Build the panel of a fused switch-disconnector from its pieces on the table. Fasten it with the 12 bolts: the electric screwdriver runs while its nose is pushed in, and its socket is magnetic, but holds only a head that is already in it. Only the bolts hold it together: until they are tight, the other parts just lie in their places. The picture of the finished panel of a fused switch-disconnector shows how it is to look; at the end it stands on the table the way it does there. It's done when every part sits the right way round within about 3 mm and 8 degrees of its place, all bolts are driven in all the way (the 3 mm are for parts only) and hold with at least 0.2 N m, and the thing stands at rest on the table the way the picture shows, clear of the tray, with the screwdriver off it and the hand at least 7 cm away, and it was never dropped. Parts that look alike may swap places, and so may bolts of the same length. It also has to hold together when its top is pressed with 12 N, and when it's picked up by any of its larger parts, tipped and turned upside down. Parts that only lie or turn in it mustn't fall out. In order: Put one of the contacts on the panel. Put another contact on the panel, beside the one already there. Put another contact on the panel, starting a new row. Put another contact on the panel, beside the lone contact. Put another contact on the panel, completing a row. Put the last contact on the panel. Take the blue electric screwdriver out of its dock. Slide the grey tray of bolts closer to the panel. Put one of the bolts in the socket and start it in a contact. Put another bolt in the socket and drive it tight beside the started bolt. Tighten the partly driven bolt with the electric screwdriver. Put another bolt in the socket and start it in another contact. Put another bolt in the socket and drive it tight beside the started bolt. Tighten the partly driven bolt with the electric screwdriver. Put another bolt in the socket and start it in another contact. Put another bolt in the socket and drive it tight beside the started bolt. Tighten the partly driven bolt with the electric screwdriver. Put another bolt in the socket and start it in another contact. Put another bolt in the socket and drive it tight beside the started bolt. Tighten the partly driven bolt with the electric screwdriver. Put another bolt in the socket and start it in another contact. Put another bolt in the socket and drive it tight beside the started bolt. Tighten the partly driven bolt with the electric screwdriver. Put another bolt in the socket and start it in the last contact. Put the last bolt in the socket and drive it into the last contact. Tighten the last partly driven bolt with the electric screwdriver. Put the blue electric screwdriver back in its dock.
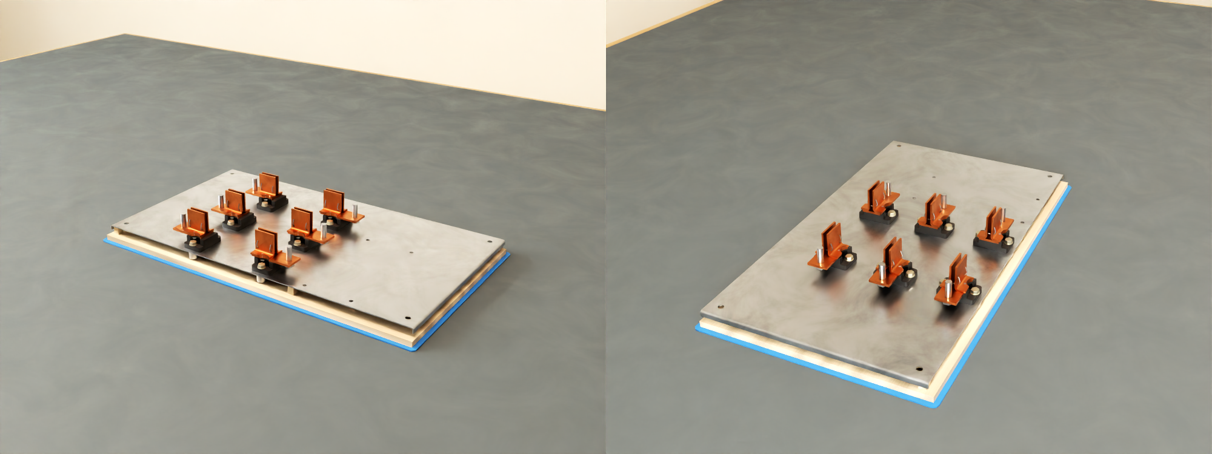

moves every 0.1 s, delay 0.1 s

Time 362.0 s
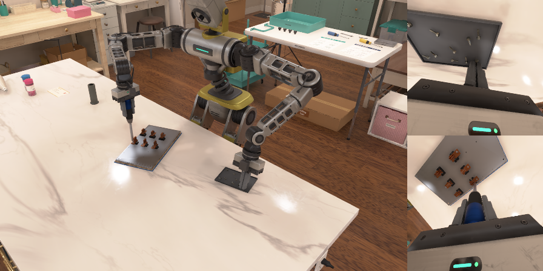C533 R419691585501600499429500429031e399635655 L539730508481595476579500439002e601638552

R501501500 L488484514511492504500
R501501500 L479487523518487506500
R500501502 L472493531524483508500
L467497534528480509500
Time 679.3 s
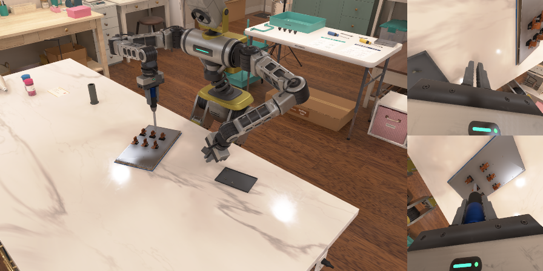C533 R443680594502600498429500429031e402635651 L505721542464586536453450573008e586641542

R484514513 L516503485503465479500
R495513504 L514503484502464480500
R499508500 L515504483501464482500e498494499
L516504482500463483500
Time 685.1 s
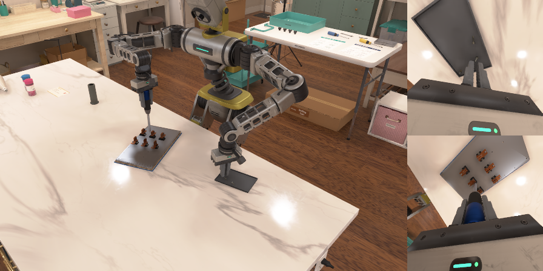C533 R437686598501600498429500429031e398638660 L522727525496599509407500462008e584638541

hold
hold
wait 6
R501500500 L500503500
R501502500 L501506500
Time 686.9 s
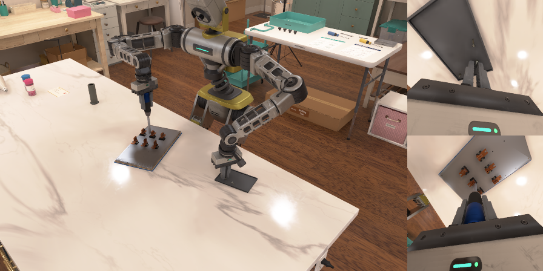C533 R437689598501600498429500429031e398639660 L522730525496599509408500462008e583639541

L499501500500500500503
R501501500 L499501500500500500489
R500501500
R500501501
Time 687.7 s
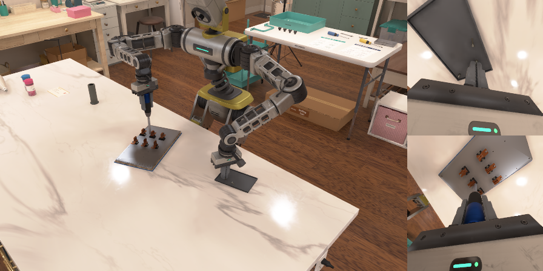C533 R437690598502600498429500429031e398640660 L522730525496599509408500462002e583640540

R502502499
R502502501
R500502502
R499502502
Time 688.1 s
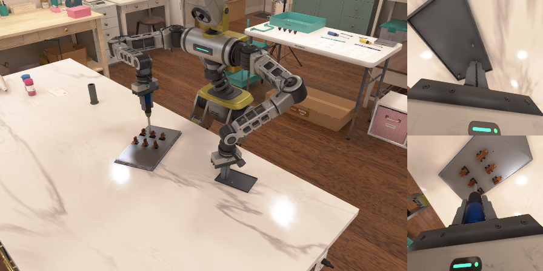C533 R438690598501600499429500429031e398640659 L522730525496600509408500462002e583640540

R499502501
R499502500
R499503500
hold
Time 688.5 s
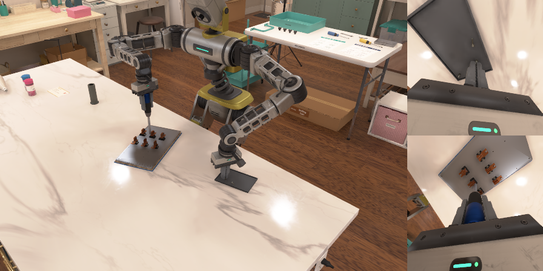C533 R437690598502600498429500429031e398640660 L522730525496599509408500462002e583640540

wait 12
L500500500
R500501500 L500494500
R501499499 L499488501501502501500
R500498500 L495485505502511507500
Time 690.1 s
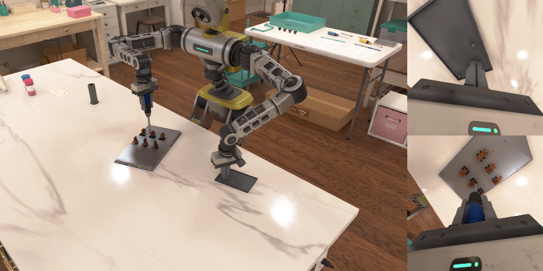C533 R437690598502600498429500429031e398640660 L522730525496599509407500462002e583639541

R500498500 L490487510503521512500
L486491514504528517500
R499500500 L484496516504531519500
L484499516504532520500e502501501
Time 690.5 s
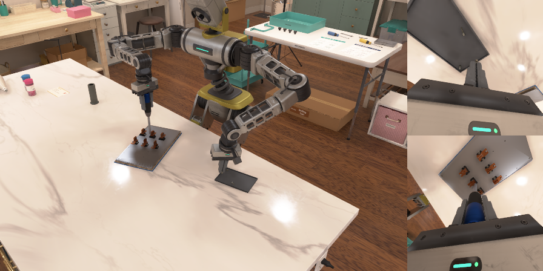C533 R437690598501600499429500429031e398640660 L518724529484597516402486488002e587639543

L484500516503533521500
R500501499 L483498517502533523500
L483497518500532524500
R501501499 L483497518499530526500
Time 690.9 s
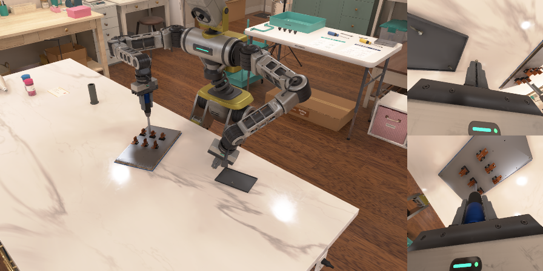C533 R437690598502600499429500430031e398640660 L511724536466588532416456532002e588640543

R502501500 L483498517498529527500
R501501501 L484497517496527528500
R500501502 L485496517495526530500
R498501501 L485496516494524531500
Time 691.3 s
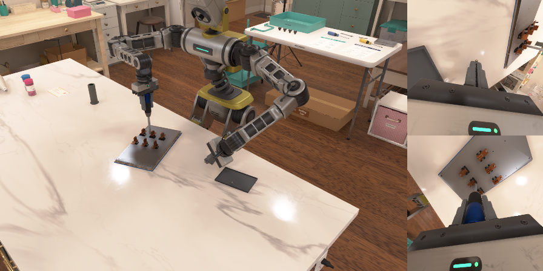C533 R438690598501600499429500429031e398640660 L503722544451573547459433562002e586644543

R497501500 L485497515492523532500
R498501499 L485497515491521533500
R500502499 L485496516491519533500e493516500
R501502500 L485496516490516534500
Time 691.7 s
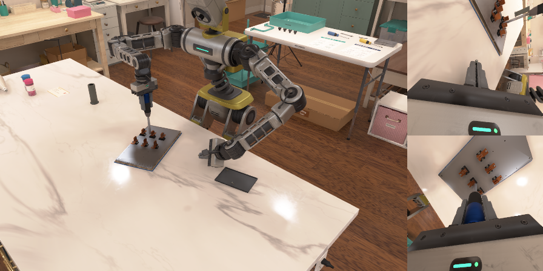C533 R437690598502600498429500429031e398640660 L497721550439553559515435574002e584651543

R500502501 L486496516489515535500
R500503501 L486496516489513536500
R500504500 L486496516490512535500
L486496516491510532500
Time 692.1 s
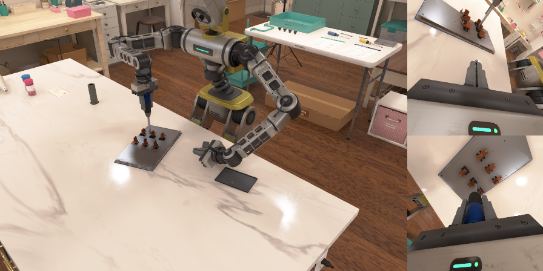C533 R437690598502600498429500429031e398640660 L490719557432530567558466574002e581660544

L487496515492508526500
L489498513495505515500e489509501
L492499509
L495500505
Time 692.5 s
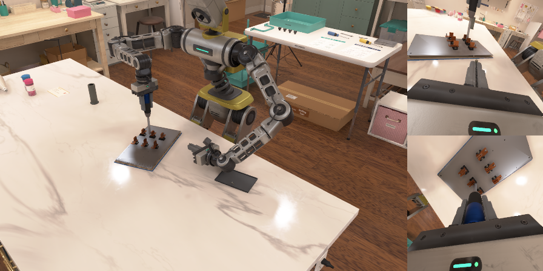C533 R437690598501600499429500430031e398640660 L485717563432513573573499568002e576667545

hold
L500500500500500500500
hold
hold
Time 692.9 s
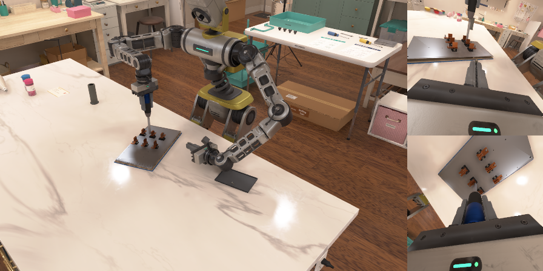C533 R437690598501600499429500429031e398640660 L484717565432512573573500568002e575668545

hold
hold
hold
hold
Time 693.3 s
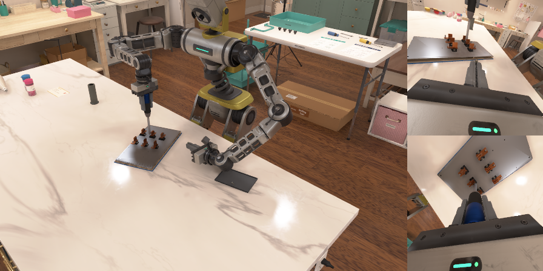C533 R437690598501600499429500430031e398640660 L484717565432512573573500568002e575667545

R500502499
R500500500
R500498500
R500498499
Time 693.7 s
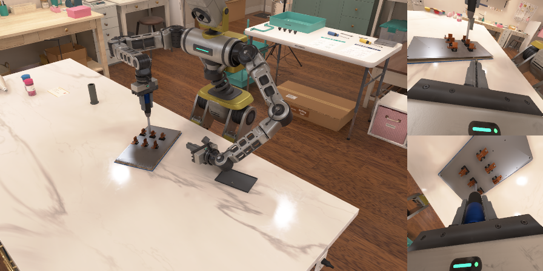C533 R437690598501600498429500429031e398640660 L484717565432512573573500568002e575667545

hold
hold
R500500499
hold
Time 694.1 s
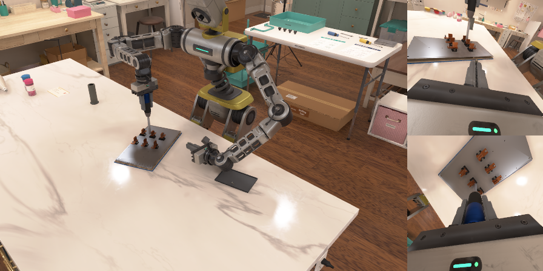C533 R437690598501600499429500429031e398640660 L484717565432512573573500568002e575667545

R500501499
R501500500
hold
R500499501
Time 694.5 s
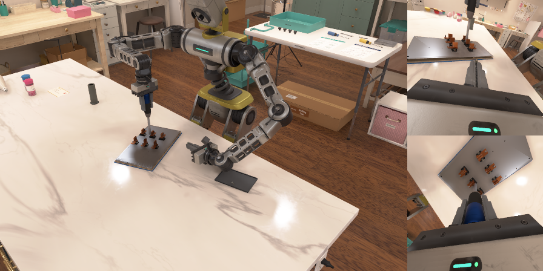C533 R437690598501600499429500429031e398640660 L484717565432512573573500568002e575667545

R499500501
R499500500
R499499498
R501499498
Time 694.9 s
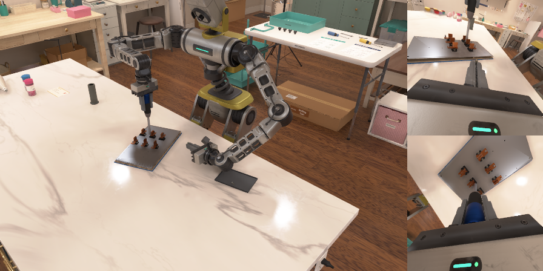C533 R437690598502600498429500429031e398640660 L484717565432512573573500568002e575667545

R503499499
R502500501
R500500502
R499500502
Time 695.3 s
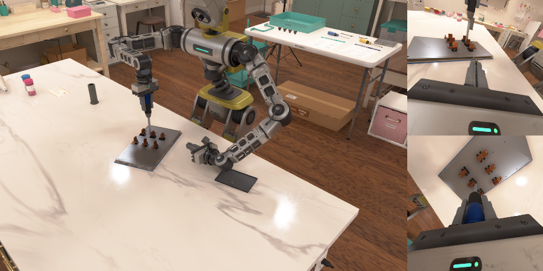C533 R438690598501600498429500429031e398640659 L484717565432512573573500568002e575667545

R500500501
R500500501
R499500501
hold
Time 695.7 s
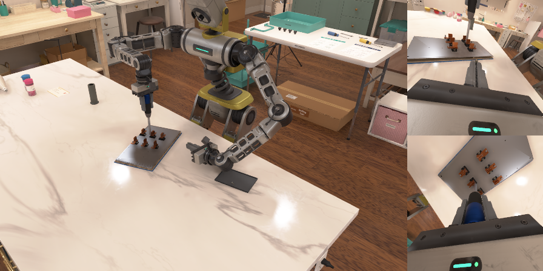C533 R437691598501600498429500429031e398640660 L484717565432512573573500568002e575667545

hold
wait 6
R500500500
R500501500
R500501499
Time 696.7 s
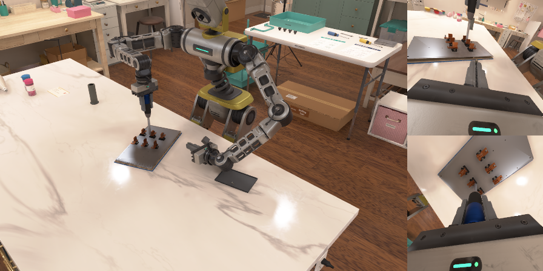C533 R437691598501600498429500429031e398640660 L484717565432512573573500568002e575667545

R501501499
hold
R500500502
R499500501
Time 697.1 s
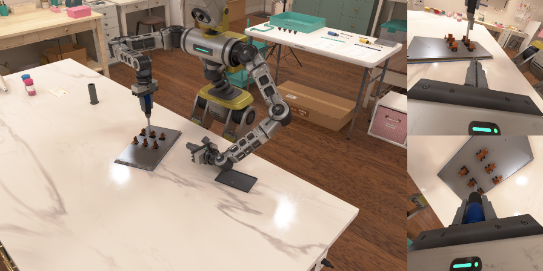C533 R437691598501600499429500429031e398641660 L484717565432512573573500568002e575667545

R498500500
R500501498
R502501497
R502501499
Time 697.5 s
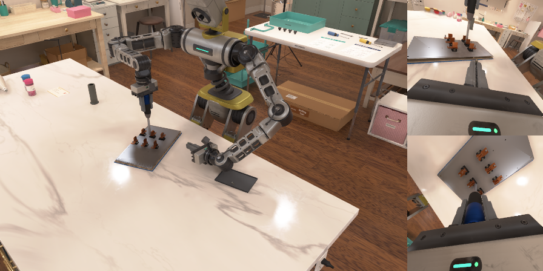C533 R437691598502600499429500430031e398641660 L484717565432512573573500568002e575667545

R502501501
R500501502
R498501501
hold
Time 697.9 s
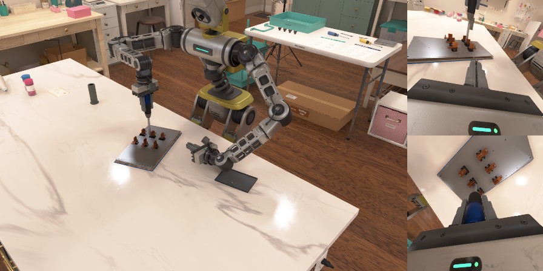C533 R437691598501600498429499429031e398641660 L484717565432512573573500568002e575667545

R500501499
hold
hold
hold
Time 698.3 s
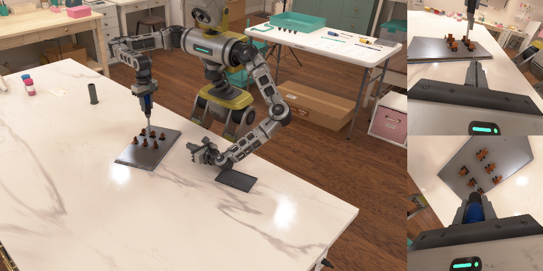C533 R437691598501600499429500429031e398641660 L484717565432512573573500568002e575667545

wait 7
R500500500
hold
hold
hold
R499500501
hold
R499499501
hold
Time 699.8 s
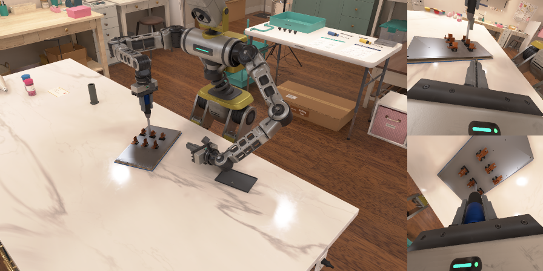C533 R437691598502600498429500429031e398641661 L484717565432512573573500568002e575667545

R500500500
hold
hold
R500500500
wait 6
R500501500
R500502500
R501503500
R501504499
R501504499
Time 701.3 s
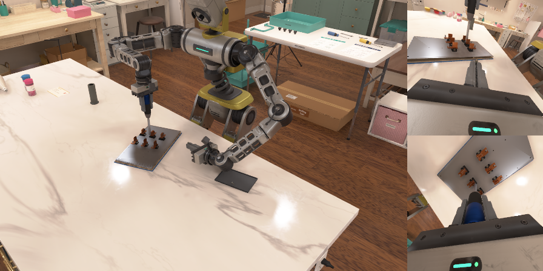C533 R437692598501600498429500430031e398641660 L484717565432512573573500568002e575667545

R500504500
R500504500
hold
R500504500
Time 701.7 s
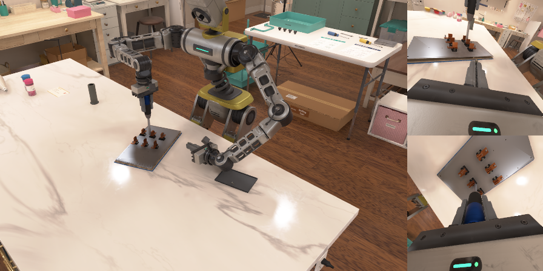C533 R437692598501600499429500429031e398641660 L484717565432512573573500568002e575667545

hold
hold
hold
hold
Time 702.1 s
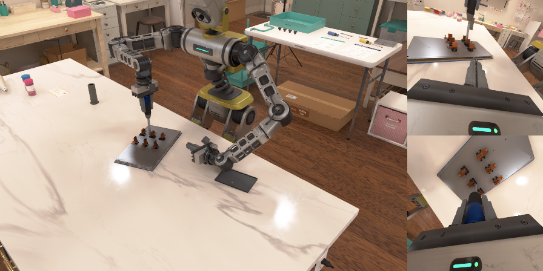C533 R437692598501600499429500429031e398641660 L484717565432512573573500568002e575667545

R499503500
hold
hold
hold
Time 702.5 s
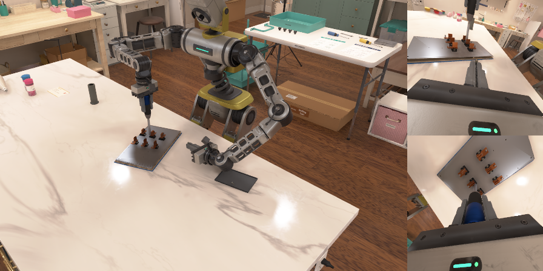C533 R437692598502600499429500429031e398641660 L484717565432512573573500568002e575667545

hold
R500502500
R500501500
R501501500
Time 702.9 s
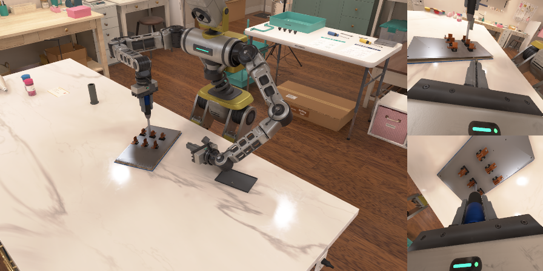C533 R437692598502600499429500429031e398641660 L484717565432512573573500568002e575667545

R501500500
hold
hold
hold
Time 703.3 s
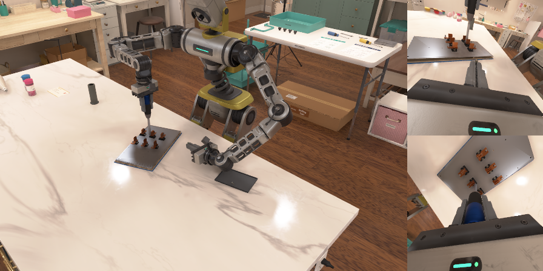C533 R437692598501600499429500430031e398641660 L484717565432512573573500568002e575667545

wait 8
R500499500
R500496500
R500488499
R501477498500499500500
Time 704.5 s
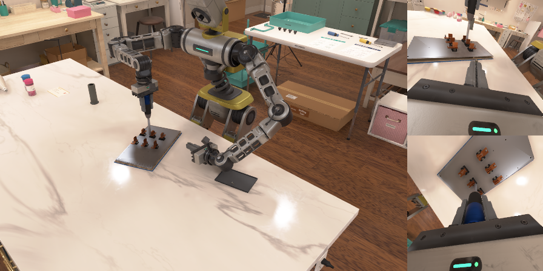C533 R437692598501600499429500429031e398641660 L484717565432512573573500568002e575668545

R505470494500493500500
R514467487500482500500
R523468480500472501500
R530474476500467501500
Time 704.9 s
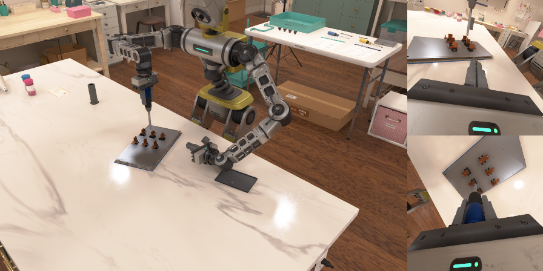C533 R440680595502600499439500421031e399636656 L484717565432513573573500568002e575667545

R533481474500464500500
R534486474500463500500
R534490474500463500500
R533493475500463500500
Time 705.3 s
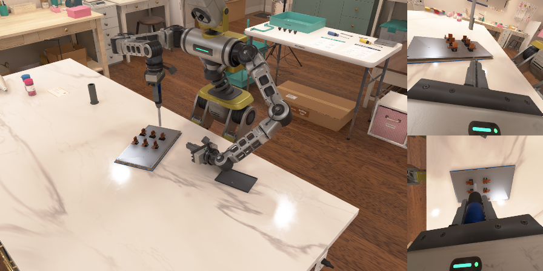C533 R454671585501600500486500401031e408631639 L484717565432513573573500568002e575667545

R532496475499463500500
R531499473499463500500
R531503473500463500500
R532506473500463499500
